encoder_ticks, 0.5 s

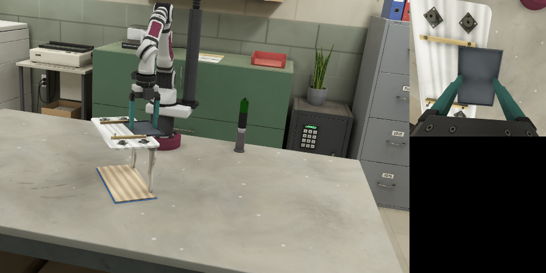R joints -6 21 98 -20 72 -52, 393 40 206, 0 -1 -100, -61 79 0, 71. Camera 1778 473 669, -94 -15 -32, -19 98 9
1981,2288,3163,1823,2862,1460,71

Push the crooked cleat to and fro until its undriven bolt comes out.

1981,2288,3163,1823,2862,1460,80
